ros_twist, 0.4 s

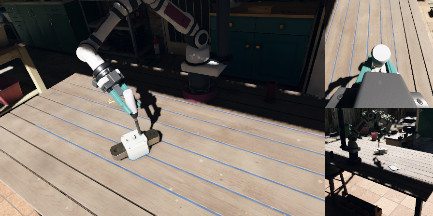R 428 -38 198, 5 65 -76, 100 -8 -1, 33. Camera 872 454 650, -63 -51 -59, -54 83 -14

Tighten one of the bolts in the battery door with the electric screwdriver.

twist: {linear: {x: 0.001, y: -0.007, z: -0.004}, angular: {x: 0.00, y: 0.00, z: 0.00}}
gripper: {position: 0.000}
